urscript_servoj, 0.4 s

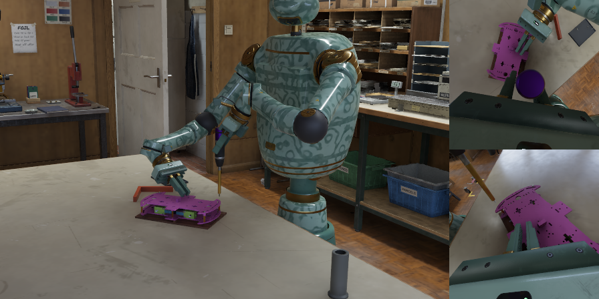R joints 39 16 -38 64 117 -95 119, 463 -42 71, -22 80 -56, 97 26 0, 10. L joints 66 36 -78 134 75 -94 72, 373 34 228, 34 -40 -85, -76 -65 0, 32. Torso joints 364. Base. Camera 1194 1558 626, -47 -85 -23, -88 48 1
servoj([0.6788, 0.2816, -0.6663, 1.1107, 2.0344, -1.6543, 2.0716]) # right
rq_move(232) # right
servoj([1.1487, 0.6332, -1.3555, 2.3469, 1.3139, -1.6455, 1.2508]) # left
rq_move(181) # left
set_torso([0.364])
set_base([0.000, 0.000, 0.0000])

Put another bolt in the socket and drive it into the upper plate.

servoj([0.6771, 0.2760, -0.6659, 1.0980, 2.0300, -1.6504, 2.0591]) # right
servoj([1.1275, 0.6355, -1.3609, 2.3419, 1.2853, -1.6333, 1.2398]) # left
rq_move(255) # left
set_base([0.000, 0.000, 0.0002])
